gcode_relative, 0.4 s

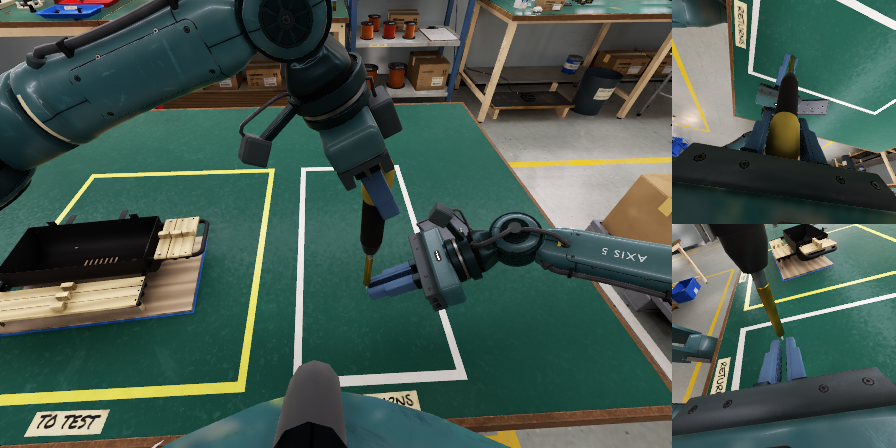R 394 -83 77, 0 88 -48, 100 0 0, 8. L 395 -74 266, 4 -43 -90, 100 10 0, 35. Base. Camera 111 -4 507, 70 -4 -71, -6 -100 0

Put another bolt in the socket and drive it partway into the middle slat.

T1 G91 G1 X13.7 Y-43.7 Z-4.0 A-8.9 B-3.1 C2.0 S9.0
T2 G91 G1 X16.6 Y51.9 Z14.0 A0.0 B0.1 C0.5 S0.1
